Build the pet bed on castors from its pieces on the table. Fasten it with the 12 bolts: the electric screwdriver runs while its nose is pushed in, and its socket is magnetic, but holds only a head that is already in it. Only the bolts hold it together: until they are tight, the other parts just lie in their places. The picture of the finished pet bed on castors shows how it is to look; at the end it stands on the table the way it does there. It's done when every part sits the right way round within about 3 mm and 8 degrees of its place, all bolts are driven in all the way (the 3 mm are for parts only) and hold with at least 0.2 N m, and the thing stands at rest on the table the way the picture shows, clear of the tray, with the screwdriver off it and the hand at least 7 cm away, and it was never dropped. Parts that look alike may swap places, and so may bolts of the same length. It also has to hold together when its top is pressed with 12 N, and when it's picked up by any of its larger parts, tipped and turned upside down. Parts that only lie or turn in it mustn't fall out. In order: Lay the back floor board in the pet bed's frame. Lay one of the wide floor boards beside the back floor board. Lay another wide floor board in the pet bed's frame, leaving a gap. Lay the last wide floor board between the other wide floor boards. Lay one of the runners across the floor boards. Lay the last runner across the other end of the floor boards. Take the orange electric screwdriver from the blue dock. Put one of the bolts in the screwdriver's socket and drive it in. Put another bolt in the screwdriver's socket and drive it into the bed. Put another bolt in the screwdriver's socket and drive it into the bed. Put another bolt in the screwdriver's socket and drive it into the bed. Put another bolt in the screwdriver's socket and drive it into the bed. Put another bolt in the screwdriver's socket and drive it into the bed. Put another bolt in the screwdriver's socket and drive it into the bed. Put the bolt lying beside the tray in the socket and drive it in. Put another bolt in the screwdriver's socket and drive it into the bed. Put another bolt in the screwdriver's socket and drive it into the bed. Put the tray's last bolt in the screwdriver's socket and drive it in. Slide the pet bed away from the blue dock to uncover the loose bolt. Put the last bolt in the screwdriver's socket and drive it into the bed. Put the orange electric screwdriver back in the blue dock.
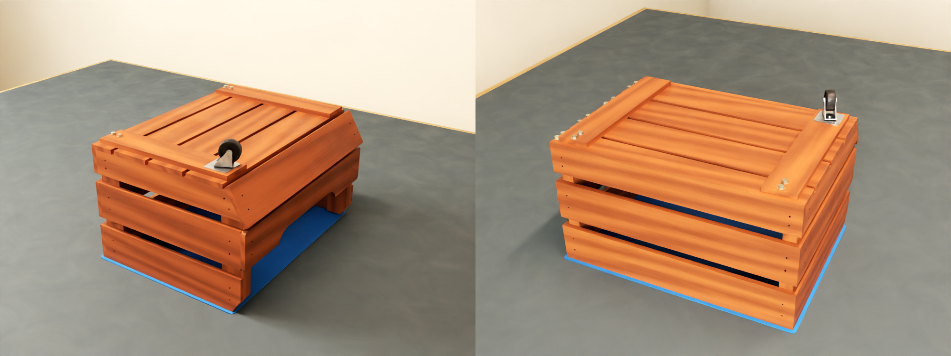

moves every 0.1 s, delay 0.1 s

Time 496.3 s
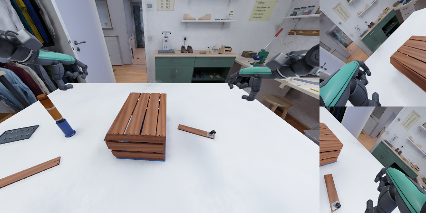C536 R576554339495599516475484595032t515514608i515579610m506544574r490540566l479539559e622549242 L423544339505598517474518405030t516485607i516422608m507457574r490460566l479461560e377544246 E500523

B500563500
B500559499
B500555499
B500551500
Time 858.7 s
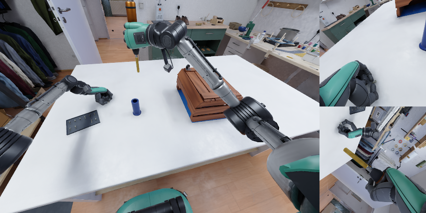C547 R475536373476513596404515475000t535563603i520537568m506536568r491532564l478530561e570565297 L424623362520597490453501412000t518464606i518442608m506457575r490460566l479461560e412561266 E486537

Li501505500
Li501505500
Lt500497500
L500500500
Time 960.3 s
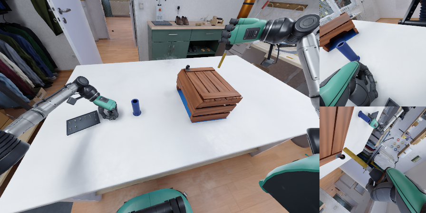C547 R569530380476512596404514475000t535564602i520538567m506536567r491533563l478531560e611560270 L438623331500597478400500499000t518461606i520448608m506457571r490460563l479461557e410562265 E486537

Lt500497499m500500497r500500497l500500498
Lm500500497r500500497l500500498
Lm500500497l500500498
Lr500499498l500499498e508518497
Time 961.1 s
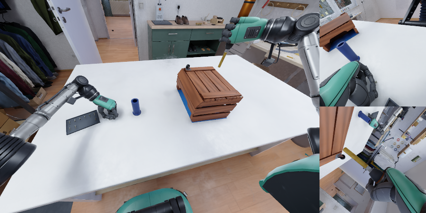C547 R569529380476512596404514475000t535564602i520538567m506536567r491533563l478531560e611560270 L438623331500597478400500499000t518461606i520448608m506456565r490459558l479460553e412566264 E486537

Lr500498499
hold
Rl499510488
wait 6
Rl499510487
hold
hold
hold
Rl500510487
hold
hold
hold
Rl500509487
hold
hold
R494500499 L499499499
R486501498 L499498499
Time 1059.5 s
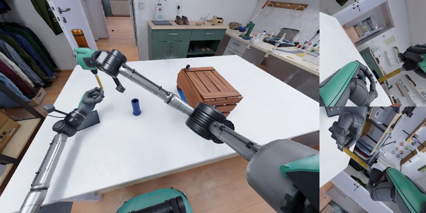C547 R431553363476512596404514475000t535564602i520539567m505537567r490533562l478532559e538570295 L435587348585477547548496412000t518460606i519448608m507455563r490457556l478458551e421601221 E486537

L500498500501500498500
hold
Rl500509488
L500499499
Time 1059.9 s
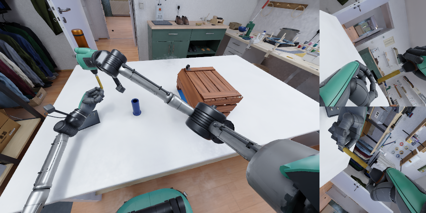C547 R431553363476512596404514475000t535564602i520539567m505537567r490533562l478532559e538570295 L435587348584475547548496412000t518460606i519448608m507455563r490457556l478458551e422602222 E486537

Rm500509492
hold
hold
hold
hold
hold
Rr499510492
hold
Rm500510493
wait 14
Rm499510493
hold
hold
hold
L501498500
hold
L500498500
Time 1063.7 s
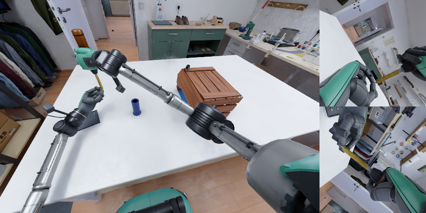C547 R431553363476512596404514475000t535564602i520538567m505537567r491533562l478532559e538570295 L435586348584475547548496412000t518460606i519448608m507455563r490457556l478458551e422601221 E486537

hold
L500499500
hold
Rl500509488 L500498500
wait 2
Rm500510493 Li501504498
hold
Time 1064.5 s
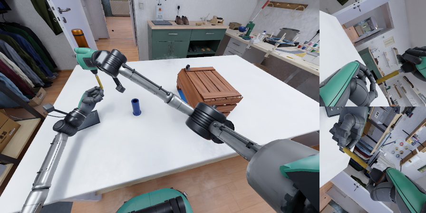C547 R431553363476512596404514475000t535564602i520539567m505537567r491533562l478532559e538570295 L435586348584475547548496412000t518460606i519448608m507455563r490457556l478458551e421601222 E486537

hold
hold
hold
Li500505497
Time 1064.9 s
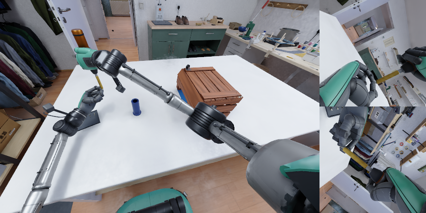C547 R431553363476512596404514475000t535564602i520539567m505537567r491533562l478532559e538570295 L435586348584475547548496412000t518460606i520448609m507455563r490457556l478458551e421601222 E486537

hold
hold
hold
Rl500509488
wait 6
Rl501509488
Rl500509488
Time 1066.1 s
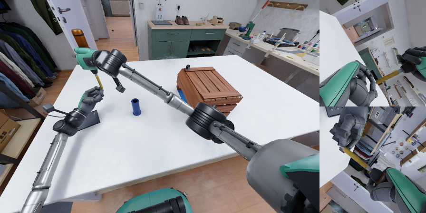C547 R431553363476512596404514475000t535564602i520539567m505537567r491533562l478532559e538570295 L435586348584475547548496412000t518460606i519448609m507455563r490457556l478458551e421601222 E486537

hold
L500498499
Rl500508489
Lt501495497
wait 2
Li501505496
hold
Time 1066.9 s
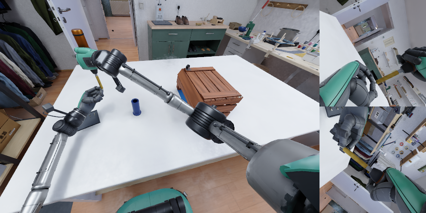C547 R431553363476512596404514475000t535564602i520539567m505537567r491533562l478532559e538570295 L435586348584475547548496412000t517460606i519448609m507455563r490457556l478458551e421601221 E486537

Rm500509492
hold
hold
Lt501495498
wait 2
Li501506496
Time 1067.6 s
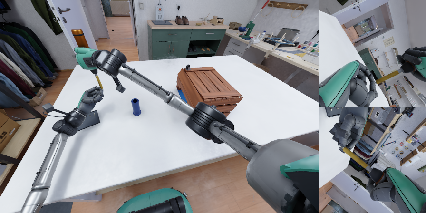C547 R431553363476512596404514475000t535564602i520539567m506537567r491533562l478532559e538570295 L435585348584475547548496412000t517460606i519447608m507455563r490457556l478458551e421601221 E486537

Rm500510493
hold
hold
hold
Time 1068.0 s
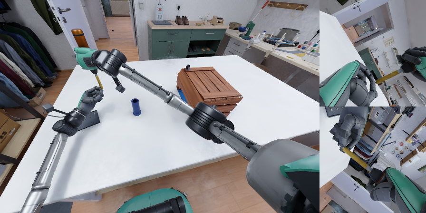C547 R431553363476512596404514475000t535564602i520539567m506537567r491533562l478532559e538570295 L435585348584475547548496412000t517460606i519448608m507455563r490457556l478458551e421601221 E486537

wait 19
Rl499508489
hold
hold
hold
Rr499511493
Rl500508489
hold
hold
hold
Rm499510492
Rr498510492l500508489
hold
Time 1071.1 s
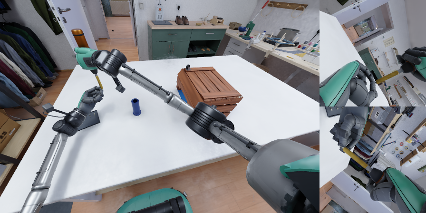C547 R431553363476512596404514475000t535564602i520539567m505537567r491534563l478532559e538570295 L435585348584475547548496412000t517460606i519448608m507455563r490457556l478458551e421601221 E486537

hold
hold
Rr499510492
hold
hold
hold
Rm500510493
hold
Rl501508489
hold
hold
hold
hold
hold
hold
Rm500510492
hold
Rl500507489
hold
Rr499510492
hold
hold
hold
hold
hold
hold
hold
Ri501508491
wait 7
L501498499
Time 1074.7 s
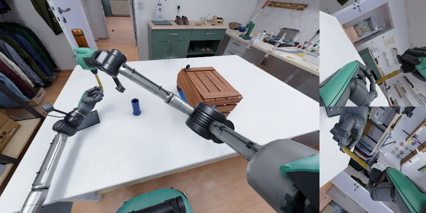C547 R431553363476512596404514475000t535564602i520539567m505537567r491533562l478532559e538570295 L435585348584475547548496412000t517460606i519448608m507455563r490457556l478458551e421601221 E486537

Lt501496498
hold
Lt501495498
Rl501507489
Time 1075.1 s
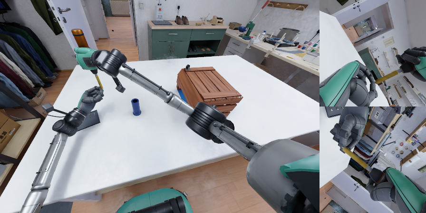C547 R431553363476512596404514475000t535564602i520539567m505537567r491533562l478532559e538570295 L435585348584475547548496412000t517460606i519448608m507455563r490457556l478458551e421601221 E486537

hold
Rm500510493
Ri500508490
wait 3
Lt501495497i501506496
L500498499t502490494i502511493m500500501r500500501l501501501
Rl500507489 L501496499499500501500t503484489i504516488
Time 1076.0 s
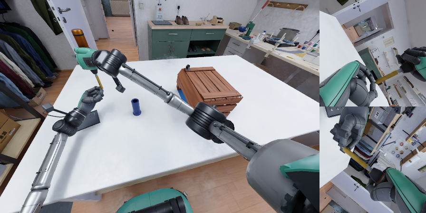C547 R431553363476512596404514475000t535564602i520539567m506537567r491533562l478532559e538570295 L435585348584475547548496412000t517460606i519448608m507455563r490457556l478458551e421601221 E486537

L501495499t503482488i504517487
L500494499500500501500r500500499
Ri501507490 L500494499500500501500m500500499l500499499
L501494499
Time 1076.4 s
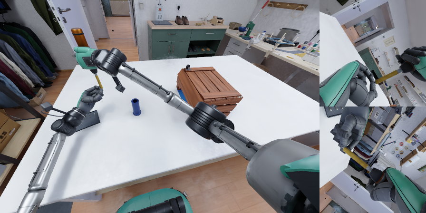C547 R431552363476512596404514475000t535564602i520539567m506537567r491533562l478532559e538570295 L435584348585477548548496412000t517460606i519448608m507455564r490457556l478459552e419601221 E486537

L501495499
L500495499
R501502500
hold
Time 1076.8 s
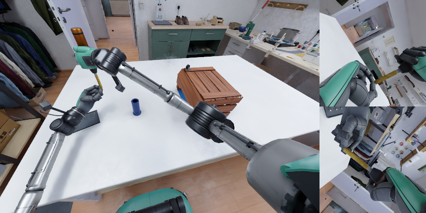C547 R431552363476513596404514474000t535564602i520538567m506537567r491533562l478532559e538569295 L435583348585477547548496412000t517460606i519448608m507455563r490457556l478458551e419600220 E486537

hold
L501498500
hold
hold
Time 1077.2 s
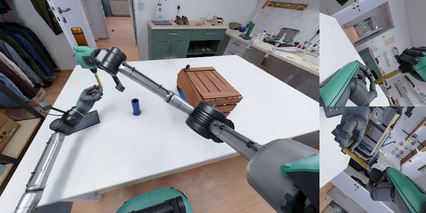C547 R431552363476513596404514474000t535564602i520538567m506537567r491533562l478532559e538569295 L435583348585477547548496412000t517460606i519448608m507455563r490457556l478458551e419601220 E486537

hold
hold
Rl501507489
hold
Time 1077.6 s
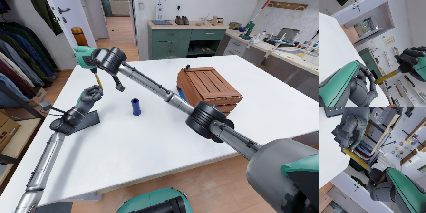C547 R431552363476513596404514474000t535564602i520538567m506537567r491533562l478532559e538569295 L435583348585477547548496412000t517460606i519448608m507455563r490457556l478458551e419601220 E486537

hold
hold
L500499500
L500501500
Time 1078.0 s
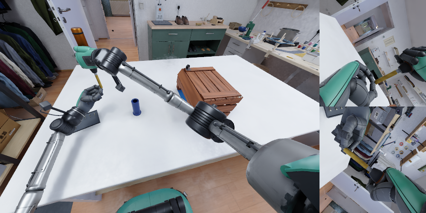C547 R431552363476513596404514474000t535564602i520538567m506537567r491533562l478532559e538569295 L435583348585477547548496412000t517460606i519448608m507455563r490457556l478458551e419601220 E486537

Rm500509492 L500504500500500499500t502490494i502510494
L500505500501500499500t500499500i500501500
L500505501501500499500t500501500i500499500
Lt500502500i500498500
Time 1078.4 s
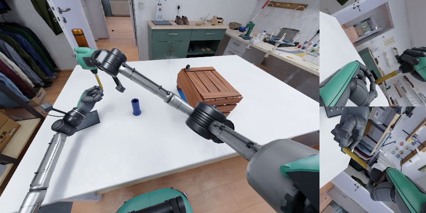C547 R431553363477512596404514475000t535564602i520538567m506537567r491533562l478532559e538570295 L435585348585475547548496412000t517460607i519448609m507455563r490457556l478458551e421601221 E486537

L500503500t500503500i500497500
L500503499499500502500t500503500i499496500m500500501r500500501
L500504499499500503500t500503500i499495500m500501505r500501502l500501501
L500505499499500503500m500500506r500502506l501502505
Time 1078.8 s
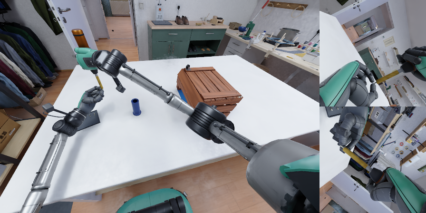C547 R431553363476512596404514475000t535564602i520538567m506537567r491533562l478532559e538570295 L435586348585477547548497412000t517463607i518443608m507456564r490457557l478458551e421601221 E486537

L500506500500500503500m500500506r500501504l501502507
Rl500507490 L500505500501500504500m500500504r500503504l501502505
L500503500501500503500m500499503r500502503l500500503
L500502500m500500502r500502503l500500502
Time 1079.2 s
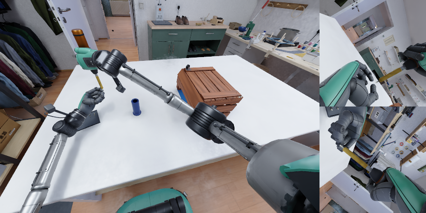C547 R431553363476512596404514475000t535564602i520538567m506537567r491533562l478532559e538570295 L435589348586480547548499412001t517465607i518441608m507456571r490461562l479461557e421601222 E486537

Ri500508490 Lm500500502r500500502l500500502
Rm499510493 Lr500500502
Lm499500502r500499501
Lr500499501
Lm500500502r500499501
hold
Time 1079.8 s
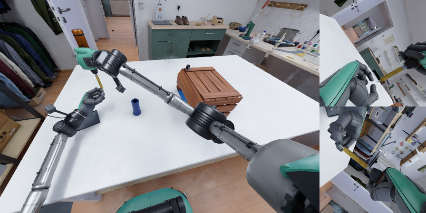C547 R431553363476512596404514475000t535564602i520539567m505537567r491533562l478532559e538570295 L435589348586480547548499412001t517465607i518441608m506456574r490460566l479461559e421601222 E486537

Rl501507489
hold
hold
Rm500510492
hold
hold
hold
hold
hold
Ri501508490
Rm500510493l500507489
hold
Rr498510492
hold
hold
hold
Rr499510492
hold
hold
hold
hold
hold
Rm500509492
hold
hold
Rl501507489
hold
hold
hold
hold
hold
Rr499510492
hold
Rm500510493
hold
hold
hold
Rl500507489
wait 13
R500498499
R500495499 L501501499
R504489499m499509492 L503498497500503500500
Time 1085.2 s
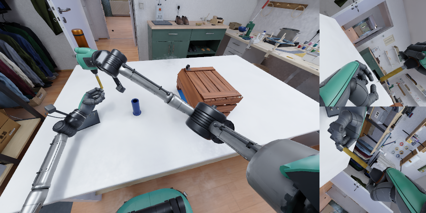C547 R431552363476512596404514475000t535564602i520539567m506537567r491533562l478532559e538570295 L435589348586480547548499412001t517465607i518441608m507456574r490460566l479461559e421601222 E486537

R510480498 L507492492500507500500
R518472497499499500500 L513481487500513500500
R526465497499498500500 L519470483499518500500e473488499
R532461496 L521462480499521500500
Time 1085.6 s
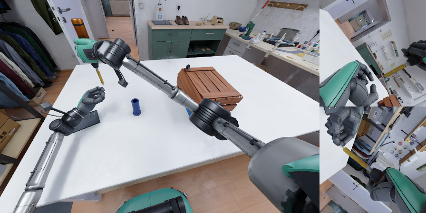C547 R438542362475512596405514473000t535564602i520539567m505537567r491533562l478532559e544566298 L440582343593480532533499406001t517465607i518441608m507456574r490460566l479461559e415599221 E486537

R533459496499498499500 L522460479499522500500
R533459495499498499500 L523460479500522500500
R533459495499498500500 L523460479500522500500
R533459495499498500500 L523461479499523500500
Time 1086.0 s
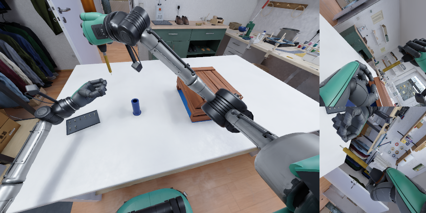C547 R451525360472512595406515470000t535564602i520539567m505537567r491533562l478532559e553560301 L450566333598480503502498400001t517465607i518441608m507456574r490460566l479461559e406593225 E486537

R533458495m500510493l501507488 L523460478499523500500
R535460495499498500500 L523460478499523500500e490484521
R537464495499498500500 L523461478499522500500
R541472495499498500500 L522465476497522503500
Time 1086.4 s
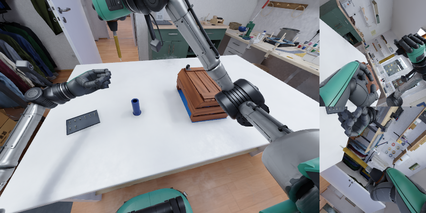C547 R465509358469512594407514468000t535564602i520539567m505537567r491533562l478532559e562553303 L459550323594480472470496405001t517465607i518441608m507456574r490460566l479461559e402586233 E486537

R546483494499498500500 L520471473495521508500
R550490492499497500500 L515478469492519515500
R552495492499497499500l501507489 L510486465489518522500
R552496492499497499500 L508491462487518526500
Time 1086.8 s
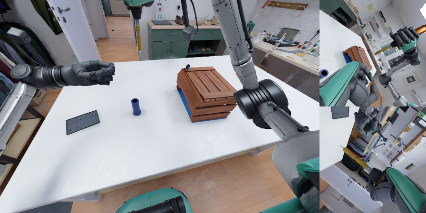C547 R485504354465512593408514464000t535564602i520539566m505537567r491533562l478532559e577553300 L466541310585493448448477418001t517465607i518441608m507456574r490460566l479461559e396576239 E486537

R552497493499497500500 L507493462487518528500
R553498493499497500500 L508494465487515528500
R553499494499497500500 L509495470487511527500
R551503494499497500500 L509498479488503527500
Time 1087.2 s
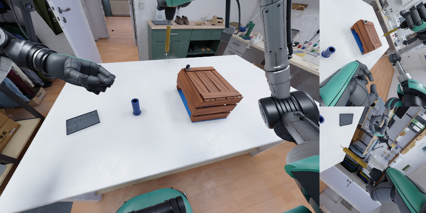C547 R507504351461511591410514459000t535564602i520539566m505537567r491533562l478532559e593555291 L469539294571511431448441438001t517465607i518441608m507456574r490460566l479461559e391563245 E486537

R547512494499498499500 L508500491489493527500
R542522494499498499500l500507489e525518469 L507503501490486526500
R537531495499498499500 L507506507491482525500
R535536496498498500500 L504511512492479525500
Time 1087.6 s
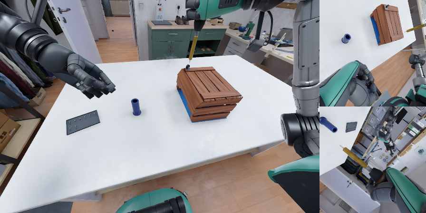C547 R524512348457511590411514456000t535564602i520539566m505537567r491533562l478532559e603563278 L472542294575528440485419444001t517465607i518441608m507456574r490460566l479461559e389553250 E486537

R534538497498498500500 L499519517493476525500
R534538497m500510493 L493525521495475524500
R535538496499499499500 L488531523496475523500
R535538495499498499500 L485533524498475522500
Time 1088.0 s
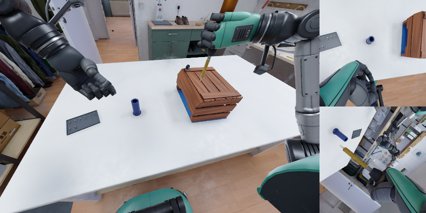C547 R538528346455511588413514453000t535564602i520539566m505537567r491533562l478532559e605576264 L470552303578551463532417454001t517465607i518441608m507456574r490460566l479461559e389546252 E486537

R535538496498498499500 L482534522499477521500
R531536496498499499500 L479534519500479520500
R525531497498499499500 L474534517501482519500
R516523498 L471533515501484518500e498497498
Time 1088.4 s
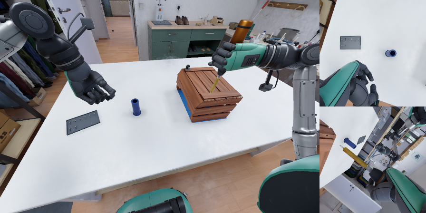C547 R551542344452511587414514451000t535564602i520539566m505537567r491533562l478532559e602585254 L460568313568572486566431470001t517465607i518441608m507456574r490460566l479461559e390545253 E486537

R508514499i500508491 L470533514501485517500
R503506500 L470533514502485517500
L470534514502485517500
R500500500 L469533512502486517500
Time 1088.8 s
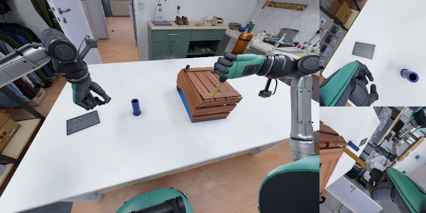C547 R553546345452512587414514451000t534564602i520539566m505537567r491534562l478532559e601587252 L447582320550586501586450486001t517465607i518441608m507456574r490460566l479461559e390545253 E486537

L467532509503488517500
Rl501508490 L464530507504490518500
L462528504504492518500
L461528502504494518500e496502495
